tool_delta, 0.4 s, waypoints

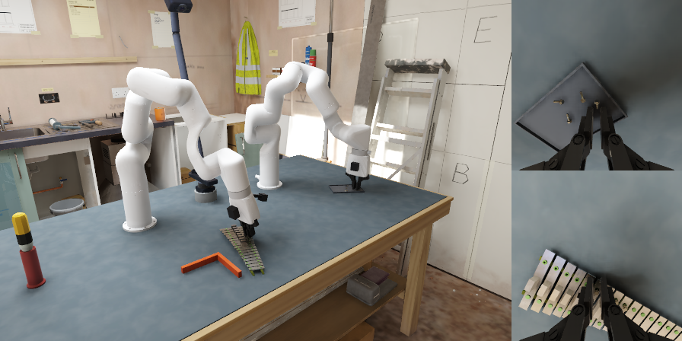R -37 573 1084, 16 98 15, 69 0 -72, 10. L 461 582 1530, -3 100 2, 80 4 -60, 10. Camera 613, -1 31 95, 100 2 0

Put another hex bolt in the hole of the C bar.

R500500499500500500501 L501499504500500500490
